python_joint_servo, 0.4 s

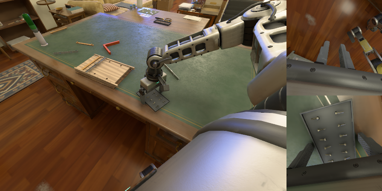R joints 94 61 -120 109 -97 65 -136, 394 -289 13, 0 0 -100, -10 100 0, 110. L joints 101 60 -81 112 -77 105 10, 388 254 255, 0 0 -100, -71 -71 0, 25. Torso joints 354. Base. Head -34 50. Camera 104 -43 463, 54 -36 -77, -55 -83 0
right.servo_j([1.635, 1.060, -2.089, 1.905, -1.700, 1.129, -2.369])
right.gripper.move(0.110)
left.servo_j([1.764, 1.042, -1.405, 1.962, -1.347, 1.838, 0.171])
left.gripper.move(0.025)
torso.move(0.354)
base.move(0.000, 0.000, 0.000)
head.move(-0.588, 0.872)

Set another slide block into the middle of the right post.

right.servo_j([1.675, 1.080, -2.067, 1.931, -1.669, 1.180, -2.377])
